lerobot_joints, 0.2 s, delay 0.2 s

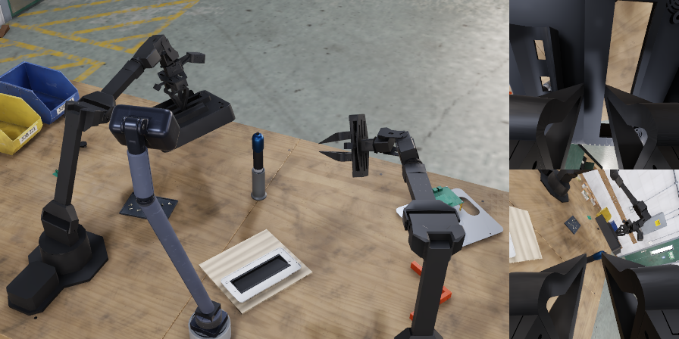R joints 24 4 92 71 65 32, 405 -124 324, 1 94 -34, 49 29 82, 18. L joints 5 27 50 19 103 -26, 532 362 238, -4 -31 -95, 57 77 -28, 22. Camera -810 -521 1282, 70 34 -63, 42 -91 -2
{"right_j1.pos": 24.2, "right_j2.pos": 3.6, "right_j3.pos": 92.1, "right_j4.pos": 70.6, "right_j5.pos": 65.0, "right_j6.pos": 32.5, "right_grip.pos": 27, "left_j1.pos": 5.3, "left_j2.pos": 27.3, "left_j3.pos": 50.2, "left_j4.pos": 18.6, "left_j5.pos": 102.7, "left_j6.pos": -26.0, "left_grip.pos": 33}

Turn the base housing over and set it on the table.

{"right_j1.pos": 25.0, "right_j2.pos": 4.1, "right_j3.pos": 92.0, "right_j4.pos": 71.0, "right_j5.pos": 64.1, "right_j6.pos": 32.3, "right_grip.pos": 27, "left_j1.pos": 5.3, "left_j2.pos": 24.0, "left_j3.pos": 47.2, "left_j4.pos": 31.1, "left_j5.pos": 108.0, "left_j6.pos": -17.5, "left_grip.pos": 26}
